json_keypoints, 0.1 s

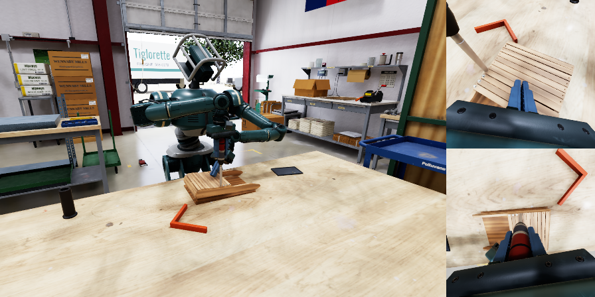R 467 -78 207, 0 0 -100, 8 -100 0, 30. L 378 -69 79, 30 -66 -69, -95 -25 -18, 3. Base. Camera 1267 -503 512, -84 46 -30, 48 88 1
{"right": {"points": [467.7, -77.9, 327.1, 465.3, -53.5, 207.0, 469.1, -103.2, 207.2]}, "left": {"points": [341.5, 9.7, 161.9, 366.6, -71.9, 76.8, 388.6, -66.1, 80.8]}, "base": [0.0, 0.0, 0.000]}

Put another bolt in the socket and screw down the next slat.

{"right": {"points": [467.3, -76.9, 327.1, 466.0, -67.4, 207.0, 467.6, -87.4, 207.1]}, "left": {"points": [341.4, 9.7, 162.0, 364.9, -72.3, 76.5, 390.2, -65.6, 81.2]}, "base": [0.0, -0.2, 0.000]}
